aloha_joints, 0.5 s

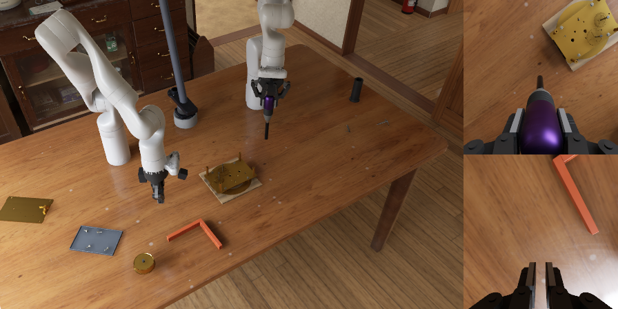R joints -29 31 -44 115 30 45 28, 431 -311 122, 0 0 -100, 87 -50 0, 10. L joints 5 11 -29 99 5 70 1, 382 147 291, 1 -2 -100, -59 -81 1, 33. Camera 1343 -610 1194, -61 39 -69, 53 85 0
[0.079, 0.197, -0.508, 1.723, 0.086, 1.230, 0.024, 0.39, -0.507, 0.543, -0.768, 2.012, 0.526, 0.789, 0.481, 0.12]

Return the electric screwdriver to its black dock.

[-0.183, 0.111, -0.382, 1.792, 0.026, 1.238, 0.423, 0.00, -0.506, 0.543, -0.768, 2.012, 0.526, 0.790, 0.481, 0.12]
